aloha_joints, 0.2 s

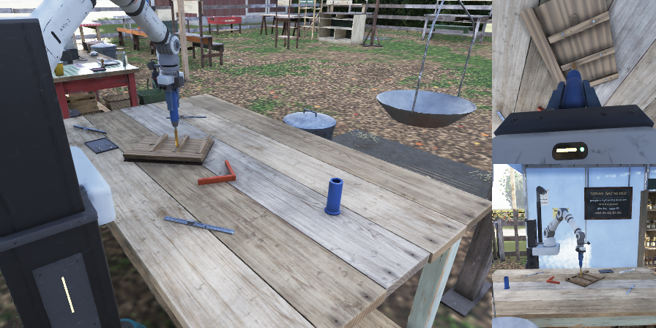R joints 56 48 81 1 51 -88, 414 -526 205, 1 0 -100, 52 -86 0, 32. Torso joints 585. Base. Camera -785 11 578, 72 -53 -44, -59 -80 0
[0.982, 0.845, 1.410, 0.013, 0.884, -1.533, 0.29, 0.585, 0.000, 0.000, 0.000]

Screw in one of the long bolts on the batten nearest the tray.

[0.981, 0.821, 1.421, 0.014, 0.893, -1.532, 0.00, 0.585, 0.000, 0.000, 0.000]
